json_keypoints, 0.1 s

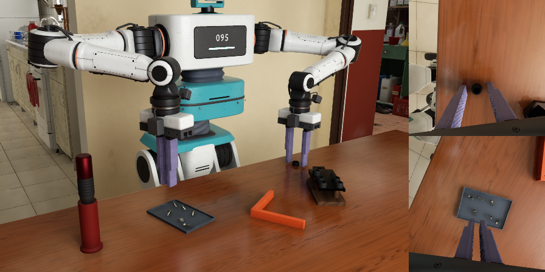R 399 -346 98, 1 0 -100, 95 30 1, 12. L 326 175 17, 0 0 -100, 98 20 0, 44. Base. Camera 1196 -792 480, -79 54 -29, 57 82 0
{"right": {"points": [398.4, -346.1, 218.3, 384.0, -350.4, 98.2, 414.3, -340.9, 98.4]}, "left": {"points": [325.6, 174.9, 137.1, 357.0, 181.5, 17.2, 294.3, 168.7, 17.1]}, "base": [0.0, 0.0, 0.000]}

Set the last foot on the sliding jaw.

{"right": {"points": [398.6, -345.8, 218.5, 384.2, -350.1, 98.3, 414.4, -340.6, 98.6]}, "left": {"points": [325.1, 174.2, 135.6, 353.6, 180.1, 15.6, 296.8, 168.6, 15.6]}}
